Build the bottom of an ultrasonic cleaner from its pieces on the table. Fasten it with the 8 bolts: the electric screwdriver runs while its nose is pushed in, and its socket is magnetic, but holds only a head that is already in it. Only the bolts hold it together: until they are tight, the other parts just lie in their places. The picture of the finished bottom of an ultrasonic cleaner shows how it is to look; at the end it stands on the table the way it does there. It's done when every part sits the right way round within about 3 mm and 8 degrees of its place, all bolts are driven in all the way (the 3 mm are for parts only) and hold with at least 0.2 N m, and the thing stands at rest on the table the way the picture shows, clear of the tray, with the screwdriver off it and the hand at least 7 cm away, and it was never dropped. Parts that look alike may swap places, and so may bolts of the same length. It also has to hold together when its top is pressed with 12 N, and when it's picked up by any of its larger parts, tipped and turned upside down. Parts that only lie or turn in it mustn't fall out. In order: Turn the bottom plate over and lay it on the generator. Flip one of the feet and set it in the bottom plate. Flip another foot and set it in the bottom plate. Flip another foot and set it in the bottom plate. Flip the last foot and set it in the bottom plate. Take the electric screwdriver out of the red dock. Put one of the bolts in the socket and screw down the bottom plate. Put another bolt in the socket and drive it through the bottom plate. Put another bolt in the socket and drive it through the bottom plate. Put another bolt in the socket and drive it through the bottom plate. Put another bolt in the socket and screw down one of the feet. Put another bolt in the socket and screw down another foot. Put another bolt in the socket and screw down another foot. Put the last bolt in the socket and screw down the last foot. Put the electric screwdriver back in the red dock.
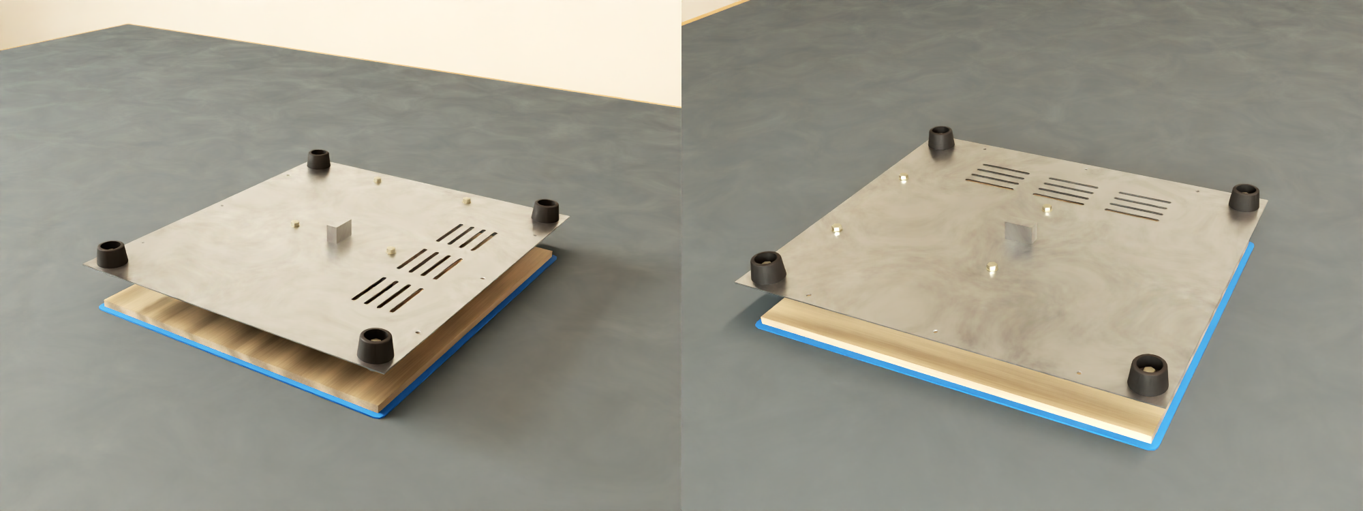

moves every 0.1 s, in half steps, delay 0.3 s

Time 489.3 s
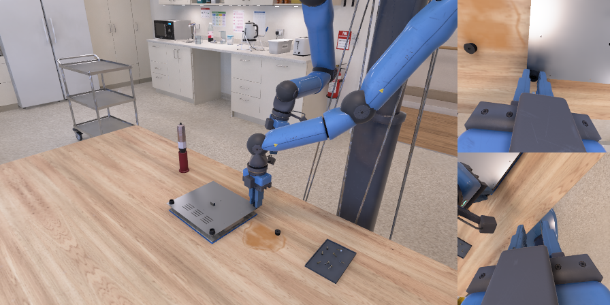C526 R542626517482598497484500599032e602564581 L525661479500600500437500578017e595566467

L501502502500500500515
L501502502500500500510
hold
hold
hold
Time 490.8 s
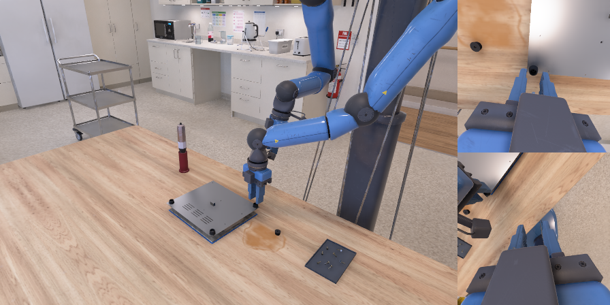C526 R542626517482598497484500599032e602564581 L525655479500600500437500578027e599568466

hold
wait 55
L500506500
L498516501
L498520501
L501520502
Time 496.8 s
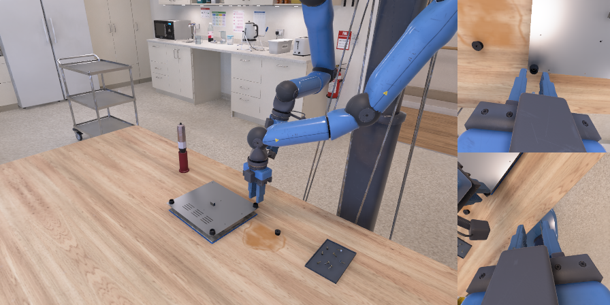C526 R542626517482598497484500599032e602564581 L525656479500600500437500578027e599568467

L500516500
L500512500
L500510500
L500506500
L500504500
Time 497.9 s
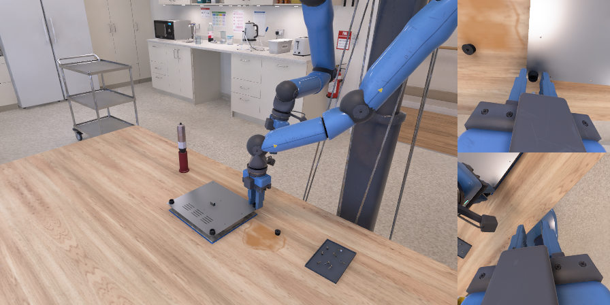C526 R542626517482598497484500599032e602564581 L525662479500600500437500578027e595566467

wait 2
L502498499
L500498497
L497498497
L496496498
L496498495
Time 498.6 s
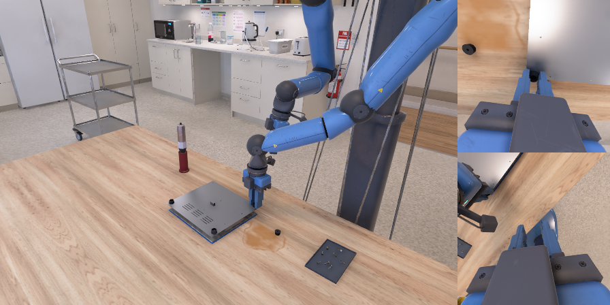C526 R542626517482598497484500599032e602564581 L525662479500600500437500578017e595566467

hold
L497502500
L497502500
hold
hold
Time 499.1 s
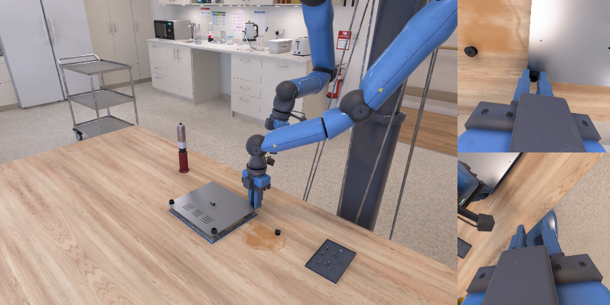C526 R542626517482598497484500599032e602564581 L524661478500600500437500578017e594566467

L503498500500500500514
L503500500500500500510
hold
hold
L500498500
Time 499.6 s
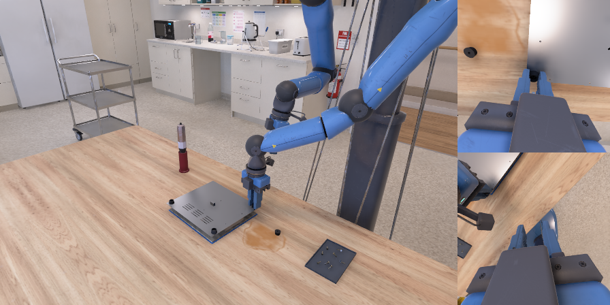C526 R542626517482598497484500599032e602564581 L524662478500600500437500578017e594565467

hold
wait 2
L500498500
L500492500
L501484502
L500476500
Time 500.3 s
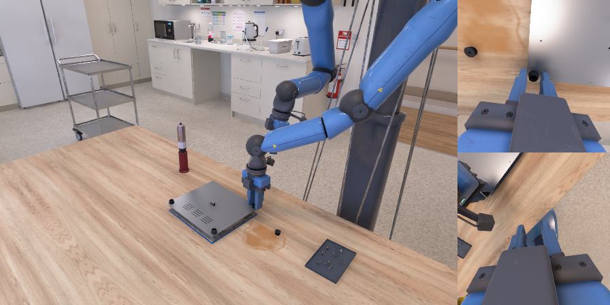C526 R542626517482598497484500599032e602564581 L524662478500600500437500578027e594566467

L500470500
L500478500
L500490500
hold
hold
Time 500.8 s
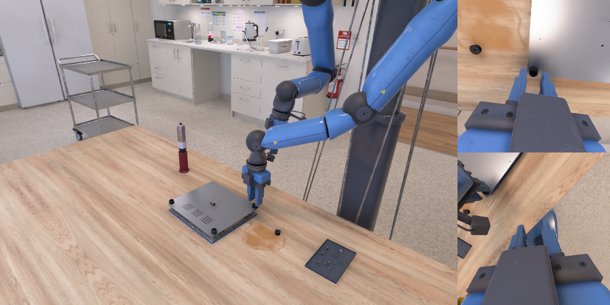C526 R542626517482598497484500599032e602564581 L524656478500600500437500578027e598568466

hold
hold
L500500500
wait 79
L505500493
L510500484500500500509
L520500471
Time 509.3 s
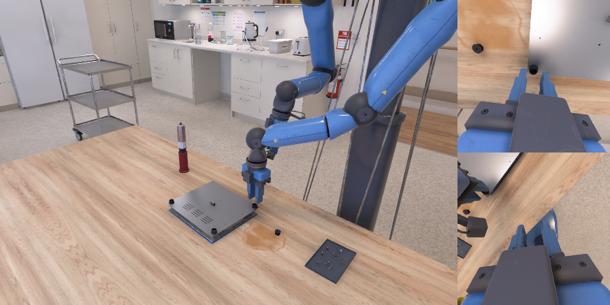C526 R542626517482598497484500599032e602564581 L524655478500600500437500578027e598568466

L530500458
L540500441
L545500432
L547506431
L542514437
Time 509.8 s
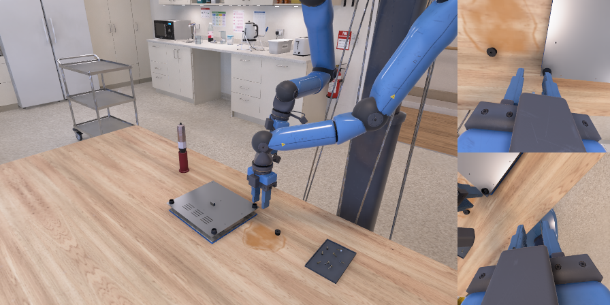C526 R542626517483598497484500599032e602564581 L531655469500600500437500578036e607572462

L532520453
L519524469
L512526483
L506526492
L502518496
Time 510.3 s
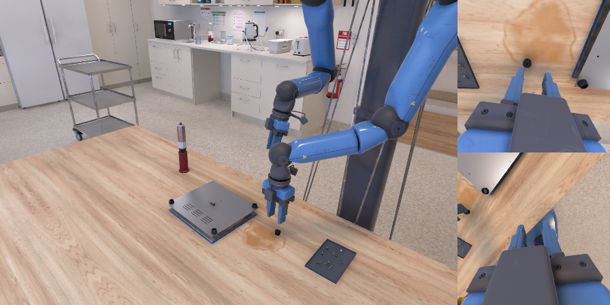C526 R542626516482598497484500599032e602564581 L540659454500600500437500578036e616575458

L499508498
hold
hold
L500500500
hold
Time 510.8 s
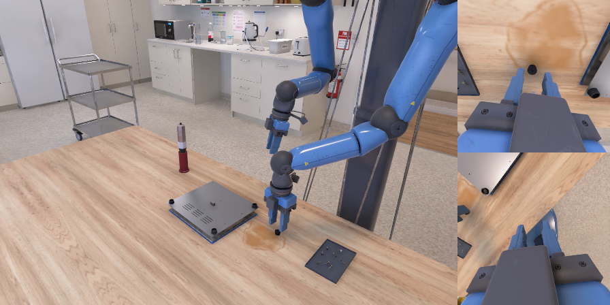C526 R542626517482598497484500599032e602564581 L541664453500600500437500578036e615575458

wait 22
L500500500500500500494
L500506497
L501512494
L501514494500500500504
L502516496
L502516499
L500512500
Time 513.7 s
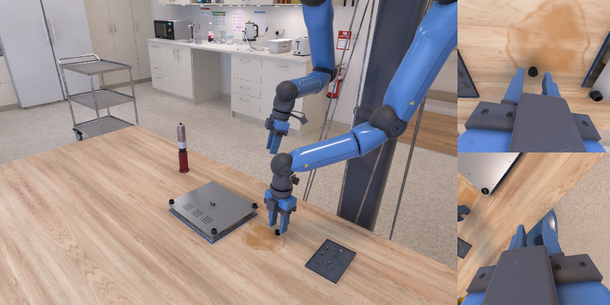C526 R542626517482598497484500599032e602564581 L541666452500600500437500578031e615574458

L500508500
L500506500
hold
L500500500
L501500502500500500470
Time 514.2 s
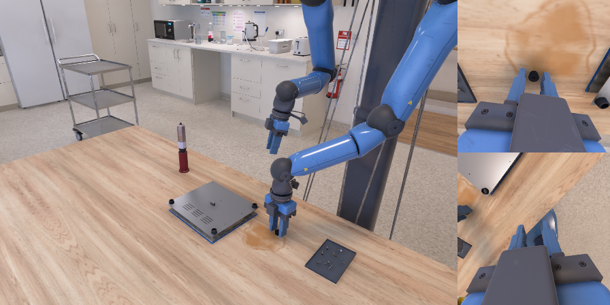C526 R542626517482598497484500599032e602564581 L541669452501600500437500578030e612574457

hold
L500500500
hold
hold
hold
hold
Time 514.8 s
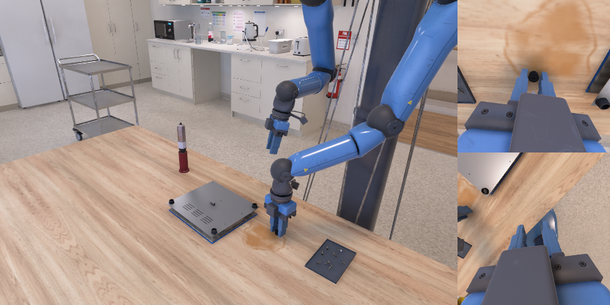C526 R542626517482598497484500599032e602564581 L541669452500600500437500578019e612574457

L500496500
L500492500
L500486500
L500478500
L503470500
L503464500
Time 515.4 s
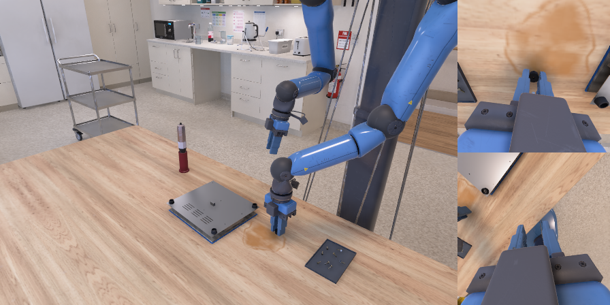C526 R542626517482598497484500599032e602564581 L541668452500600500437500578018e613574457

L502474499
L502490499
hold
hold
hold
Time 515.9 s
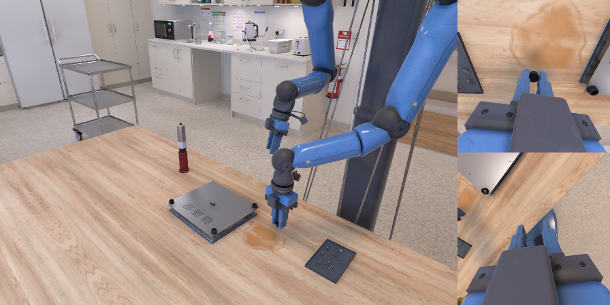C526 R542626517482598497484500599032e602564581 L542661452501600500437500578018e617575458

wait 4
R499500498 L500498500
R497502490497498497500 L498492501
R496506480493498495532 L498482501504500502500
R495510465488496492500 L500472500509502508500
R494514448483492486500 L501466502516500513500
R492518427475488482500 L501466502526500520500
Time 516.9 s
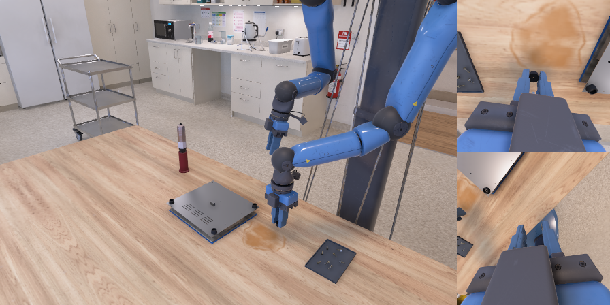C526 R541626515484599496483502599032e602565580 L542660452500600500437500578018e617575458

R491524410469486478500 L501466502536500528500
R488522404466484474500 L500468503545500536500
R488518404462482472500 L497470503551500541500
R491514417456480471500 L498470501557500544500
R494512430452480470500 L498470501557500544500
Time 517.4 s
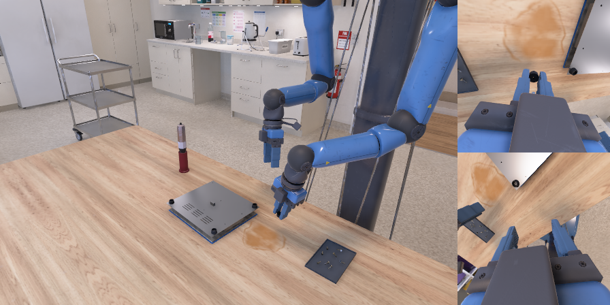C526 R539632496502596474476526594064e598571568 L542650452482595524440470574018e627577457

R499506439449480469500 L501468502555500545500
R503500446446480469500 L504466499555500545500
R501496450443482469500 L505466496553500542500
R499494454441482468500 L503466495549500538500
R497494458444484473500 L503472495541500531500
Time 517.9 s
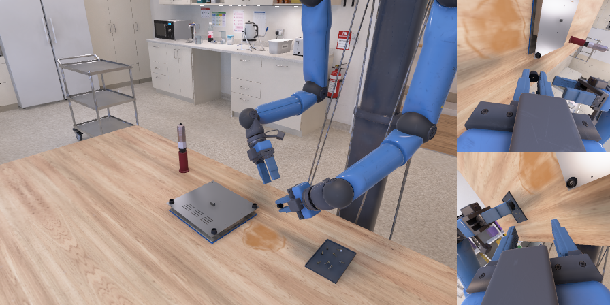C526 R538635475535571440474569567064e586577552 L542642453448555565465417543018e634578456

R497498461453488477500 L505478496532500526500
R501498466459490479500 L503484497524500519500
R506498467464492481500 L503488497517500512500
R510498468470494486500 L502490499512500508500
R513498474482496491500
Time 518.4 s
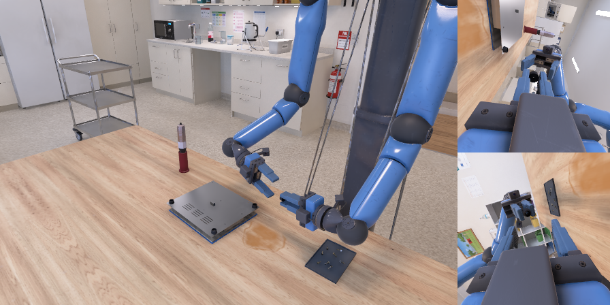C526 R538634463559522422490597521064e566578540 L543634451438509578495400507018e625576446

R512500480492498494500 L500498500
R511500486
R506500492500500500500
hold
R502500499
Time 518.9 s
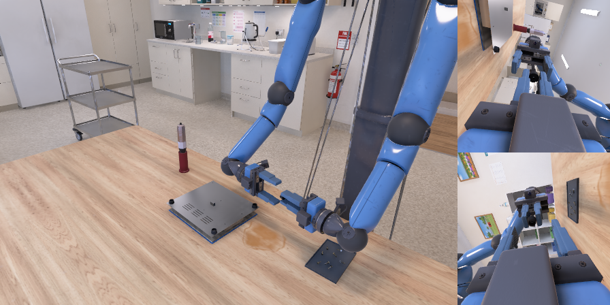C526 R540633455563500422501600500064e549574529 L543633451437500578500400500018e620574442

hold
hold
hold
hold
hold
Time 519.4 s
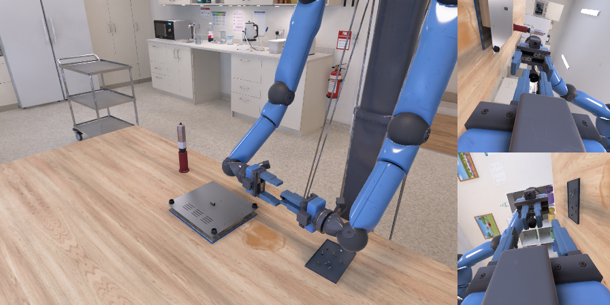C526 R541634455563500422500600500064e549574529 L543633451437500578500400500018e620574442

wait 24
R500500500500500500464
R500496497
R501494494
R506496492
R510500490
R507500489
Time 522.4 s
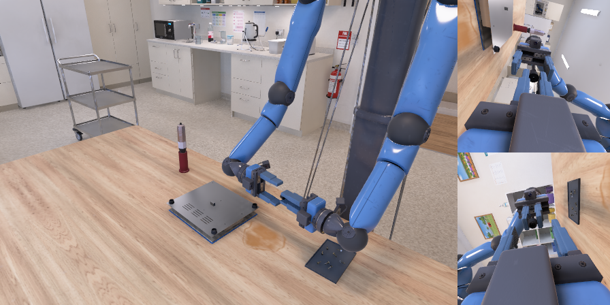C526 R541633455563500423500600501059e549574529 L543633451437500578500400500018e620574442

R505498491
R505500493
hold
R502500496
R502500496498500501472
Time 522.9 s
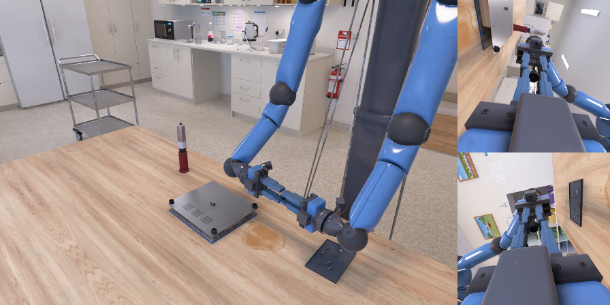C526 R543633452563500422500600501028e550574528 L543633451437500578500400500018e620574442

hold
R500498500500500500500
hold
hold
hold
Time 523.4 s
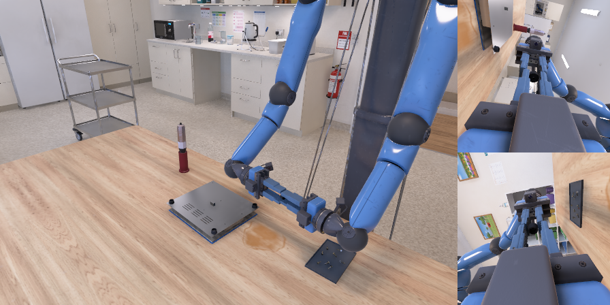C526 R543633451563500422500600500021e550574528 L543633451437500578500400500018e620574442

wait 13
L500498500500500500515
L500498500500500500514
hold
hold
hold
hold
hold
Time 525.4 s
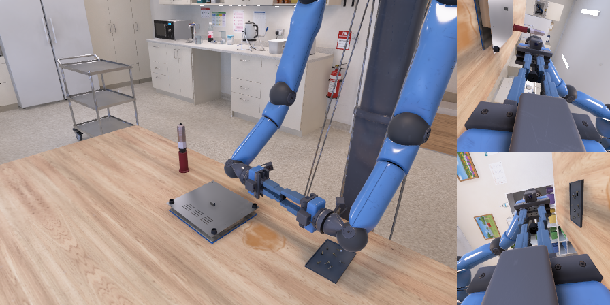C526 R543633451563500422500600500017e550574528 L543633451437500578500400500032e621574442

L504502499
L505502496
R500500503 L506500492
R498498507 L513498487
R495498509 L518500480
R490498513 L521500475
R486502514504500502500 L514500483
